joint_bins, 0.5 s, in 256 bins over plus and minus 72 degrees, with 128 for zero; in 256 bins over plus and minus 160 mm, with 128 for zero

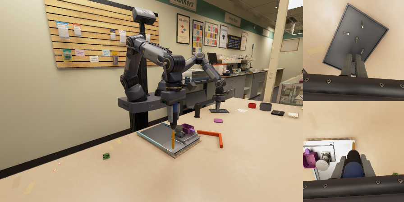R joints 1 49 -10 60 -13 69 -9, 609 -295 951, 0 0 -100, 10 -99 0, 32. L joints 53 46 24 91 -47 45 -119, 422 461 787, -2 -4 -100, 90 -43 -1, 8. Torso joints 529. Base. Camera 990 -696 1163, -78 58 -24, 61 79 -4

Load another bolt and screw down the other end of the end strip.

128 129 128 129 128 126 128 51 128 128 128 128 128 128 128 20 128 128 128 128
